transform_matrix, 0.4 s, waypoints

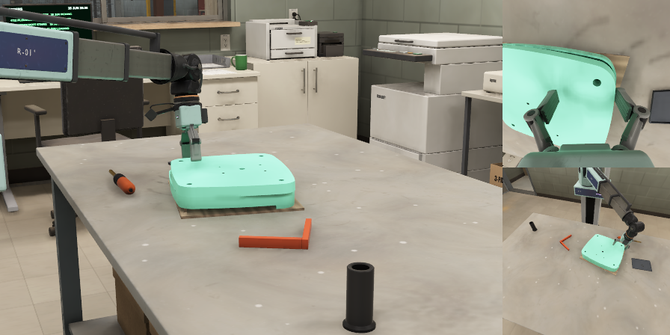R 644 418 69, -2 -22 -98, 12 97 -22, 91. Base. Camera 43 -1250 473, 40 88 -23, 91 -42 -1
matrix: -0.993 0.119 -0.024 0.644 0.122 0.968 -0.217 0.418 -0.003 -0.219 -0.976 0.069; gripper: 0.091
base: 0.000 0.000 0.000

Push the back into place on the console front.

matrix: -0.992 0.120 -0.026 0.642 0.123 0.967 -0.223 0.415 -0.001 -0.224 -0.975 0.069; gripper: 0.090
